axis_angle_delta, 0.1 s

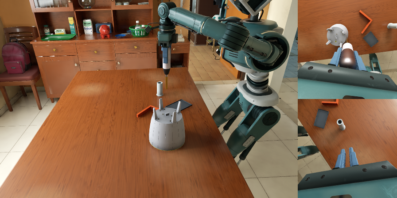R 446 -393 269, 16 39 -91, 93 -38 0, 13. L 488 189 392, -1 1 -100, -38 -93 0, 36. Base. Camera 594 1154 716, -2 -88 -48, -100 3 -3

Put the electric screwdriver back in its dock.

right position: 0.0 0.0 0.0
left position: 0.0 0.0 0.1; gripper: 0.0
base: 0.0 -3.3 0.0
